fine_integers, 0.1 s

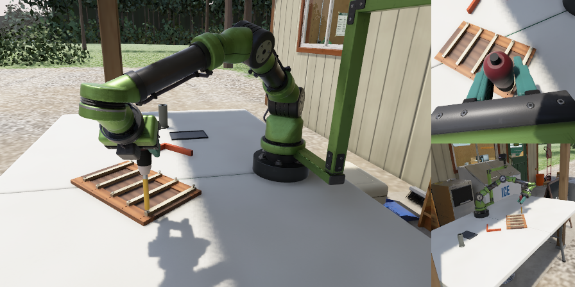R 398 179 161, -24 -75 -61, -96 28 3, 35. Camera 393 787 382, -22 -92 -33, -97 22 2
39808,17938,16087,14067,-18398,6490,3486

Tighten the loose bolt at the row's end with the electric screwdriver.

39801,17864,15880,14001,-18398,6572,2492
